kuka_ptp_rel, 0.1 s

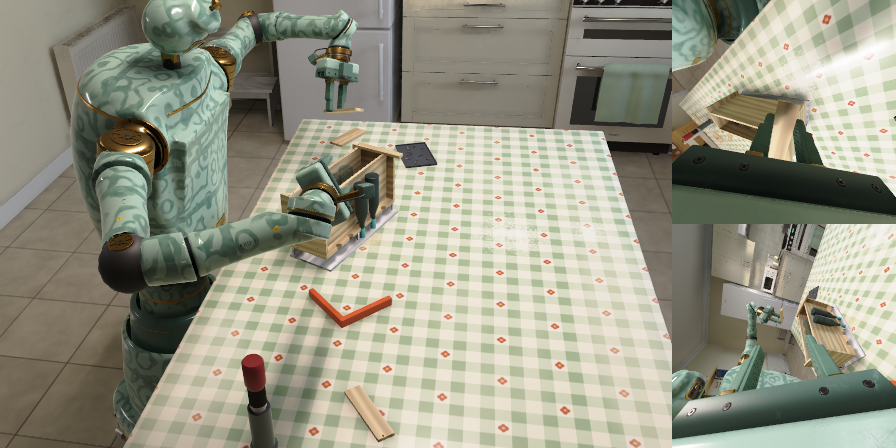R joints 86 69 -71 102 -38 71 -37, 486 -191 1102, 0 99 -16, 50 -14 -85, 58. L joints 85 95 -66 117 154 -101 15, 367 367 999, 0 -50 -87, 64 67 -39, 28. Torso joints 257. Base. Camera 739 -1306 1723, -19 82 -54, 98 20 -4

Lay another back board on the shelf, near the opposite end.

R: PTP_REL {A1 -0.57, A2 -2.07, A3 0.40, A4 0.22, A5 1.67, A6 -2.53, A7 0.19}
L: PTP_REL {A1 -0.33, A2 -2.71, A3 0.45, A4 -0.63, A5 0.75, A6 2.79, A7 0.70}
L: GRIP(25.3)
